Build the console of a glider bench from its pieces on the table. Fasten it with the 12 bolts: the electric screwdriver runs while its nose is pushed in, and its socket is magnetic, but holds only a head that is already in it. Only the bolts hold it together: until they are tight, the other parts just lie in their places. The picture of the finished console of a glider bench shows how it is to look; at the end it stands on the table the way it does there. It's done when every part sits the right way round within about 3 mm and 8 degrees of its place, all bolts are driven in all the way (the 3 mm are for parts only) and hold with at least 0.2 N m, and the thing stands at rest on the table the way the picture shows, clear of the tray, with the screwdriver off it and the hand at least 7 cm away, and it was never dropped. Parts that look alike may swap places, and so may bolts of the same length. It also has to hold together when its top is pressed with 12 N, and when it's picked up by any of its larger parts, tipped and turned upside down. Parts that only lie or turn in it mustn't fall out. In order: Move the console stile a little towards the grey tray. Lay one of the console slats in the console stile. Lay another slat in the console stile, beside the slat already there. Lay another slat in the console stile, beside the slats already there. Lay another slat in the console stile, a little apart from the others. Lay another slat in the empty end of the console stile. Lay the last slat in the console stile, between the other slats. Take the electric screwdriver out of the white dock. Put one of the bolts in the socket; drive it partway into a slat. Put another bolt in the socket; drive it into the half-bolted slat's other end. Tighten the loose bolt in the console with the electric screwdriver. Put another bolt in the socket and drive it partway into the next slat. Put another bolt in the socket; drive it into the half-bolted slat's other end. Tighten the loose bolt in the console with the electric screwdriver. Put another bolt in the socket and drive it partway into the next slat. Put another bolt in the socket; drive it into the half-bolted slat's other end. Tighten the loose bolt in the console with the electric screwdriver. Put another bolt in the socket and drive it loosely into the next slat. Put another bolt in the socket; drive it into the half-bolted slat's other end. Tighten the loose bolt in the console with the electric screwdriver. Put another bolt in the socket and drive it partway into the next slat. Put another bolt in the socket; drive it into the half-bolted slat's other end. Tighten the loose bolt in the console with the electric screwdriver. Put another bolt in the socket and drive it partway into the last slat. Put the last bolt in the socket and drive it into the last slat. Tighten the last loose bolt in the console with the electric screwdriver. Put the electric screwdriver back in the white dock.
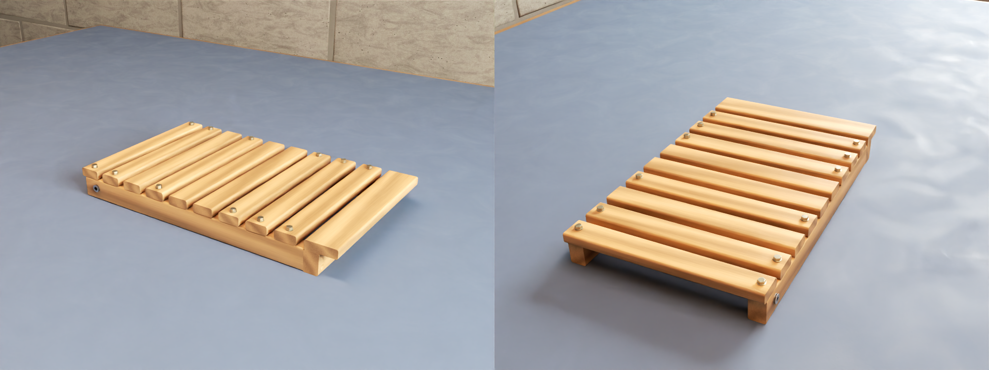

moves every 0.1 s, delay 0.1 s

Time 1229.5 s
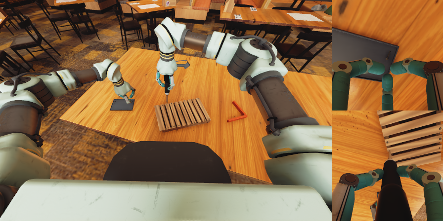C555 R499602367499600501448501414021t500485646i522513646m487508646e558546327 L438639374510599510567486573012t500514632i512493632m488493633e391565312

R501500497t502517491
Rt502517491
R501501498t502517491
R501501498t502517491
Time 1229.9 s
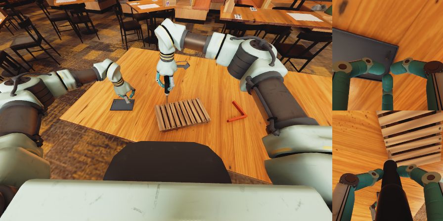C555 R499603366499600501448501414021t500485646i522513646m487508646e559546327 L438639374510599510567486573012t500514632i512493632m488493633e391565312

R501502498t502517491
R500502498t502517491
R500502498t502517491
Rt502517491
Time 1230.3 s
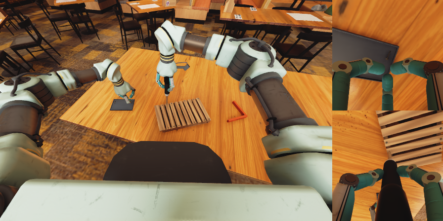C555 R498605366499600501448501414021t500485646i522513646m487508646e559547327 L438639374510599510567486573012t500514632i512493632m488493633e391565312

Rt502517491
Rt502517491
Rt502517491
Rt502517491
Rt502517491
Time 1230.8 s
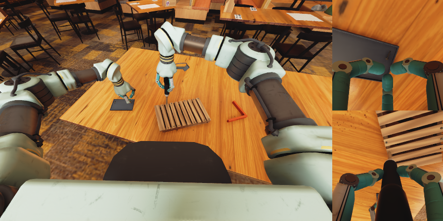C555 R498605366499600501448501414021t500485646i522513646m487508646e558547327 L438639374510599510567486573012t500514632i512493632m488493633e391565312

Rt502517491i472484482
Rt502517491
Rt502517491
Rt502517491
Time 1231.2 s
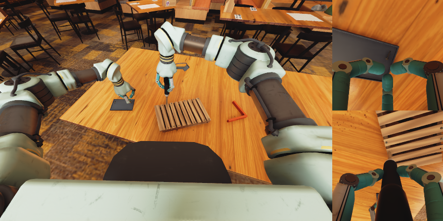C555 R498605366499600501448501414021t500485646i522513646m487508646e558547327 L438639374510599510567486573012t500514632i512493632m488493633e391565312

Rt502517491
Rt502517491
Rt502517491
Rt502517491
Rt502517491
R502497499t502517491
R502498500t502517491
R502499500t502517491
Rt502517491e497507501
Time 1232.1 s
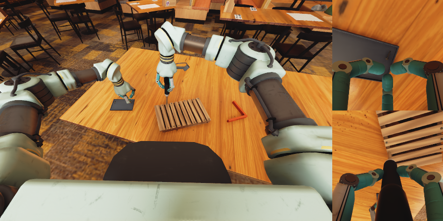C555 R499605366499600501448501414021t500485646i522513646m487508646e558547327 L438639374510599510567486573012t500514632i512493632m488493633e391565312

R501501498t502517491
Rt502517491
R502502498t502517491
Rt502517491
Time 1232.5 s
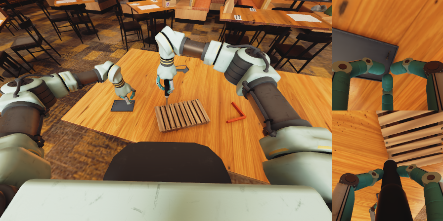C555 R499608366499600501448501414021t500485646i522513646m487508646e559552327 L438642374510599510567486573012t500514632i512493632m488493633e391566312

Rt502517491
Rt502517491
Rt502517491
Rt502517491
Rt502517491
Rt502517491
Rt502517491
Rt502517491
Rt502517491
Rt502517491
Rt502517491
Rt502517491
Rt502517491
R500498499t502517491
Rt502517491
R500498500t502517491
R500499500t502517491
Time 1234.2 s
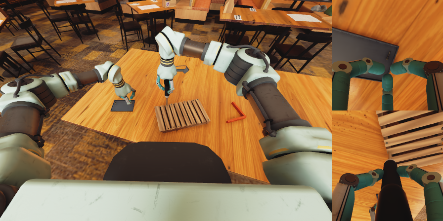C555 R499608367499600501448500414021t500485646i522513646m487508646e558552327 L438641374510599510567486573012t500514632i512493632m488493633e391566312

R499499500t502517491
Rt502517491
Rt502517491
Rt502517491
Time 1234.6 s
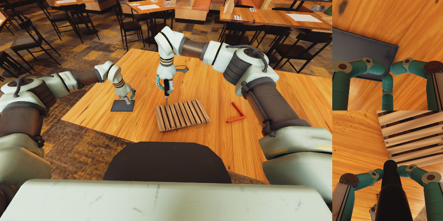C555 R498608367500600501448501414021t500485646i522513646m487509646e557552328 L438641374510599510567486573012t500514632i512493632m488493633e391566312

Rt502517491
Rt502517491
Rt502517491
Rt502517491
Rt502517491
Rt502517491
Rt502517491
Rt502517491
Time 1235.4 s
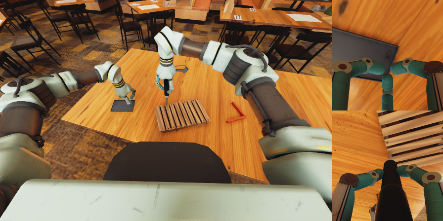C555 R498608367500600501448501414021t500485646i522513646m487509646e557552328 L438641374510599510567486573012t500514632i512493632m488493633e391566312

Rt502517491
Rt502517491
Rt502517491
Rt502517491
Rt502517491
R502499498t502517491
R502500497t502517491
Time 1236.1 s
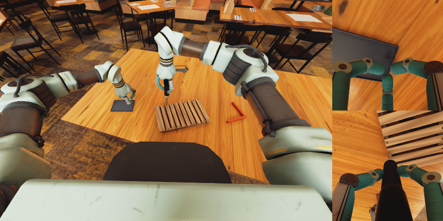C555 R498608367500600501448501414021t500485646i522513646m487509646e558552328 L438641374510599510567486573012t500514632i512493632m488493633e391566312

R502502497t502517491
R502503497t502517491
R502504498t502517491
Rt502517491
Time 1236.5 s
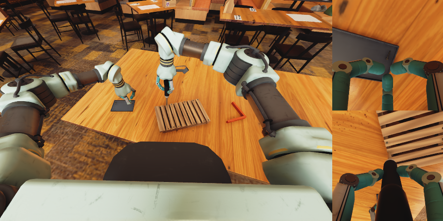C555 R498609367499600501448501414021t500485646i522512646m487508646e558552328 L438641374510599510567486573012t500514632i512493632m488493633e391566312

R501503499t502517491
R501503499t502517491
Rt502517491
R501503498t502517491
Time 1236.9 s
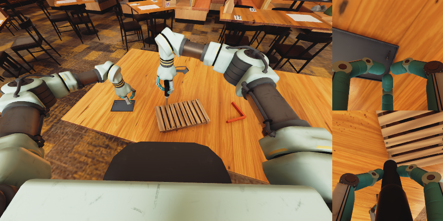C554 R498609367499600501448501414021t500485646i522512646m487509645e558553328 L438641374510599510567486573012t500514632i512493632m488493633e392566312

Rt502517491
Rt502517491
Rt502517491
Rt502517491m522490486
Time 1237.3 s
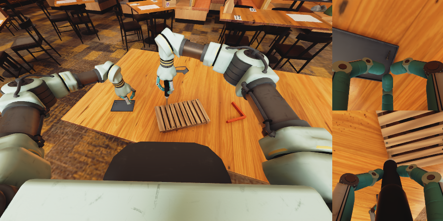C554 R498609367499600501448501414021t500485646i522512646m487508645e558553328 L438641374510599510567486573012t500514632i512493632m488493633e392566312

Rt502517491
Rt502517491
R502502498t502517491
Rt502517491
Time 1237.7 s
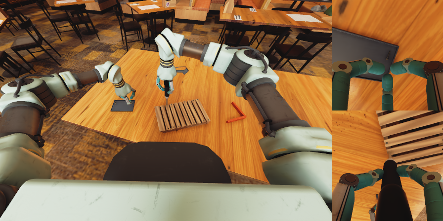C554 R498609367500600501448501414021t500485646i522512646m487508646e558553328 L438641374510599510567486573012t500514632i512493632m488493633e392566312

R502503499t502517491
Rt502517491
Rt502517491
Rt502517491
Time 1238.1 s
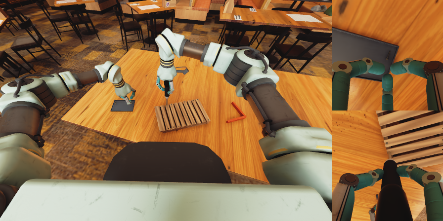C554 R499610367499600501448501414021t500485646i522513646m487508646e559553328 L438641374510599510567486573012t500514632i512493632m488493633e392566312

Rt502517491
Rt502517491
Rt502517491
Rt502517491
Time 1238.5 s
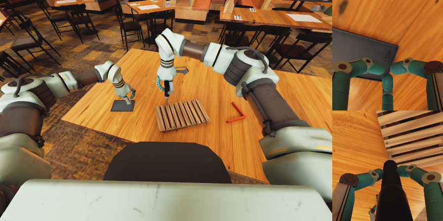C554 R499610367499600501448501414021t500485646i522513646m487508646e559553328 L438641374510599510567486573012t500514632i512493632m488493633e392566312

Rt502517491
Rt502517491
R501503498t502517491
R501506498t502517491
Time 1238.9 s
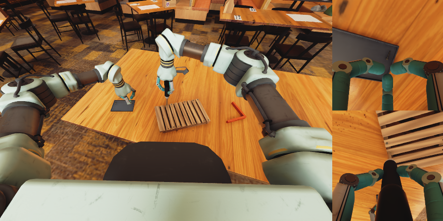C554 R499610367499600501448501414021t500485646i522513646m487508646e559553328 L438641374510599510567486573012t500514632i512493632m488493633e392566312

R501511498t502517491
R501514498t502517491
R501518498t502517491
R501523499t500520489i473485485m523486484
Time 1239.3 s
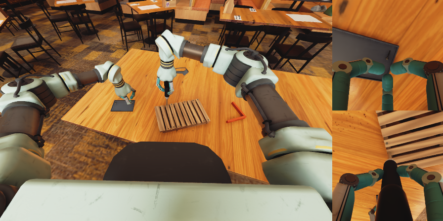C554 R498611367499600502448501414021t500485646i522512646m487508645e558554328 L438641374510599511567486573012t500514632i512493632m488493633e392566313

R502525499
R502525499
R502525499
hold
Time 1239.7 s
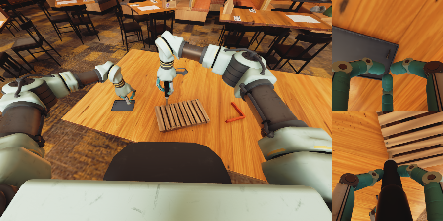C554 R498611368499600502448502414021t500485646i523512646m487508645e558554329 L438641375510599511567486573012t500514632i512493632m488493633e392567314

hold
Rt500519489 L501500501
hold
hold
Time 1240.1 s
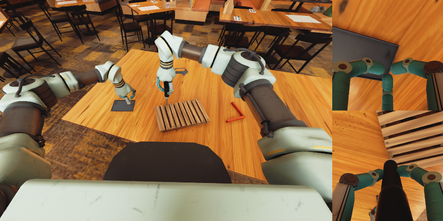C554 R498611368500600502448501414021t500485646i523512646m487508645e557554329 L438641375510599511567486573012t500514632i512493632m488493633e392567314

R502524498
hold
R502524498
hold
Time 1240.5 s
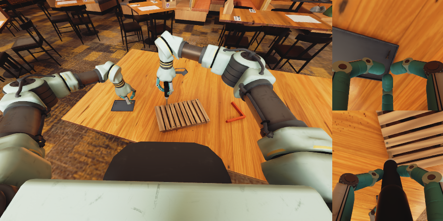C554 R498612368500600502448501414021t500485646i523512646m487508645e557554329 L438641375510599511567486573012t500514632i512493632m488493633e392567314

hold
hold
hold
hold
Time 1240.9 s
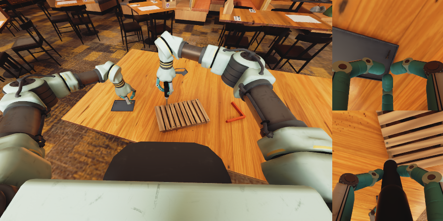C554 R498612368499600502449501414021t500485645i525510646m489510645e557555329 L438641375510599511567486573012t500514632i512493632m488493633e392567314

hold
hold
hold
hold
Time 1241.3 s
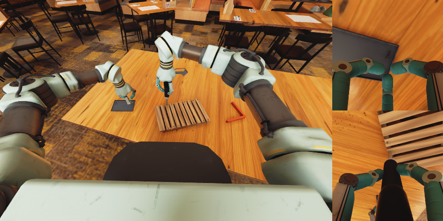C554 R498612368499600502448501414021t500485646i524511646m489509645e557555329 L438641375510599511567486573012t500514632i512493632m488493633e392567314

hold
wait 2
R503517498
R504505498
R505498498
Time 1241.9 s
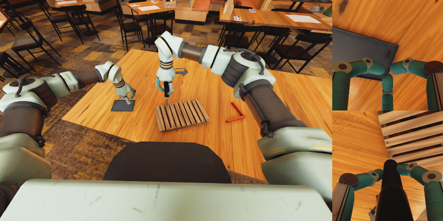C554 R498611368499600502448501414021t500485646i524511646m488509645e557554329 L438641375510599511567486573012t500514632i512493632m488493633e392567314

R505495498500500501500
R509494495502500505500
R516496491505500510500i472485485
R523499488508500516500
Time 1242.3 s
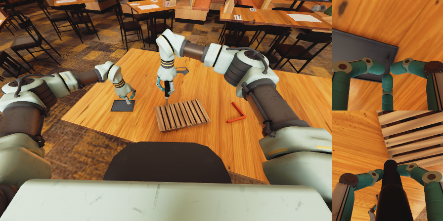C555 R499610366496600502449500414021t500485646i524512646m488509645e564555327 L438642374510599510567486573012t500514632i512493632m488493633e392566312

R527501486509501519500
R528503486510501521500
R529506486510500521500
R527505487509500519500m523487484
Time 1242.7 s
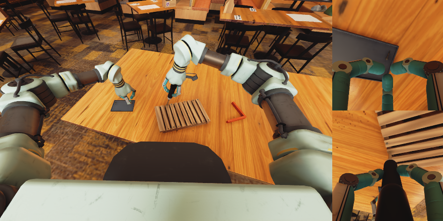C555 R508611362472595514448498414021t500485646i523512646m487508645e585566320 L438641374509599510567486573012t500514632i512493632m488493633e391566312

R523502489507500515500i473484485
R515495492
R507485496501500501500
R496477501497500493500
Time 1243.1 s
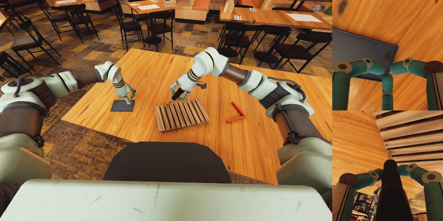C555 R513611360460589520449496414021t500485646i523512646m488508645e596572314 L437641374509599510567486573012t500514632i512493632m488493633e391566312

R486472505493500486500i473484484
R477472508491500481500
R472475511490500479500m524488483
R469481514490500478500
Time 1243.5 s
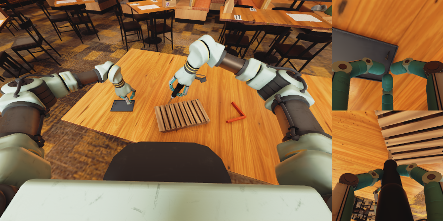C555 R509604362474596513449498414021t500485646i524512646m488508645e582558322 L438641374509599510567486573012t500514632i512493632m488493633e391566312

R467486516490500478500i473483484m524488484
R472490513492500482500
R483493507
hold
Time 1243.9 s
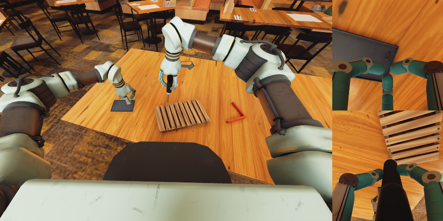C555 R499600367499600501448500414021t500485646i524511646m488508645e559546327 L438642374510599510567486573012t500514632i512493632m488493633e392566312

R501497499500500499500
hold
hold
hold
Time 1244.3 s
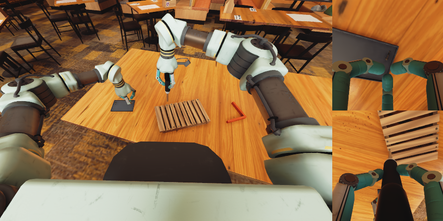C555 R499600367499600501448500414021t500485646i524511646m488508645e558545327 L438641374509599510567486573012t500514632i512493632m488493633e391566312

hold
hold
hold
hold
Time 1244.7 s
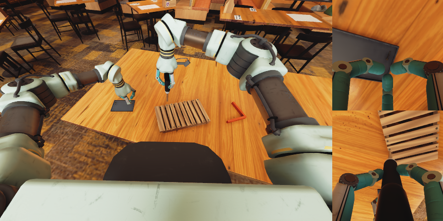C555 R499600367500600501448501414021t500485646i524511646m488508645e558545327 L438642374510599510567486573012t500514632i512493632m488493633e392566312

hold
hold
Rm523488484
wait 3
Rm524489484
hold
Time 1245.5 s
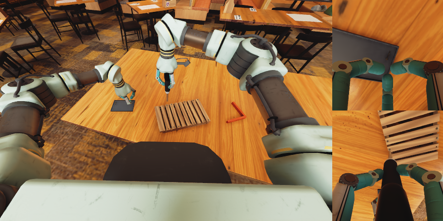C555 R499600367499600501448501414021t500485646i524511646m488509645e558545327 L438642374510599510567486573012t500514632i512493632m488493633e392566312

hold
hold
hold
Rm523488484
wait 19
R501498498
R503494490
R505488477
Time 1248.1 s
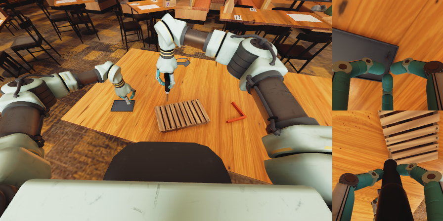C555 R499600367499600501448501414021t500485646i524511646m488509645e558545327 L438642374510599510567486573012t500514632i512493632m488493633e392566312

R508485460
R511488445
R514492436e532508496
R516493433
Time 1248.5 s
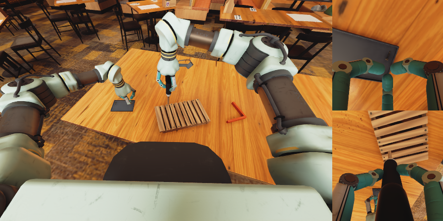C555 R501597354499600502448501414021t500485646i524511646m488509645e568545326 L438642374510599510567486573012t500514632i512493632m488493633e392566312

R517494433
R517496433
R514503446
R510512464
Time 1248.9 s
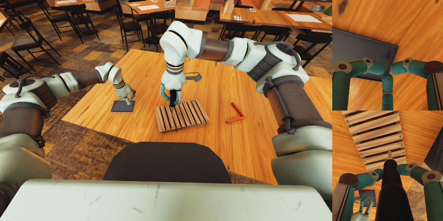C555 R507597330499600502448501414021t500485646i524511646m488509645e576549325 L438643374510599510567486573012t500514632i512493632m488493633e392567312

R505517482
R501517493
R500511497
hold
